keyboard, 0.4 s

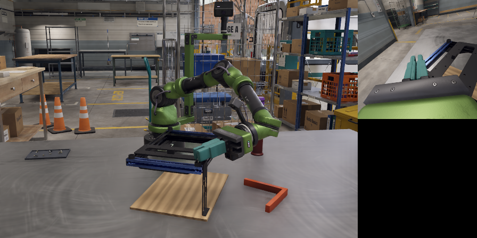R 52 262 772, -85 19 -49, -50 0 87, 6. Camera 431, 0 22 97, 100 0 0

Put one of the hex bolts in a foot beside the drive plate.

> f2 x6
